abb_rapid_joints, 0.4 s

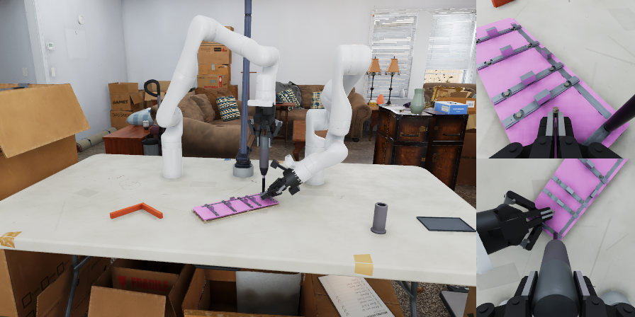R joints 70 29 10 81 -5 70 -74, 282 116 238, 0 0 -100, -26 -96 0, 37. L joints -10 53 -1 137 -88 51 -167, 340 130 39, 0 -79 -61, -100 0 0, 2. Camera 1583 190 542, -95 -13 -28, -13 99 0
T_ROB_R: MoveAbsJ [69.8,28.8,10.4,81.4,-5.3,70.3,-74.1], vmax, fine, tool0;
T_ROB_R: g_MoveTo 37.1;
T_ROB_L: MoveAbsJ [-9.9,53.4,-1.0,136.5,-88.4,50.8,-167.4], vmax, fine, tool0;
T_ROB_L: g_MoveTo 1.6;

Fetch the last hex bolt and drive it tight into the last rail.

T_ROB_R: MoveAbsJ [69.3,26.7,10.5,71.6,-4.8,82.3,-74.5], vmax, fine, tool0;
T_ROB_R: g_MoveTo 0.0;
T_ROB_L: MoveAbsJ [-9.6,53.1,-1.0,136.6,-88.5,50.5,-167.8], vmax, fine, tool0;
T_ROB_L: g_MoveTo 0.0;
